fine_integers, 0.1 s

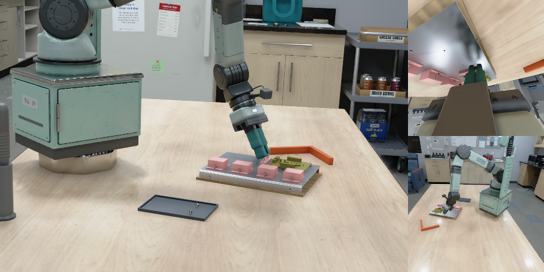R 299 363 44, 51 7 -86, -19 98 -3, 6. Camera 1439 -890 502, -71 66 -24, 67 74 4
29885,36337,4385,-2661,25838,266,599

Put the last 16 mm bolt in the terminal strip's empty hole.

29924,36327,4314,-2667,25836,267,2143
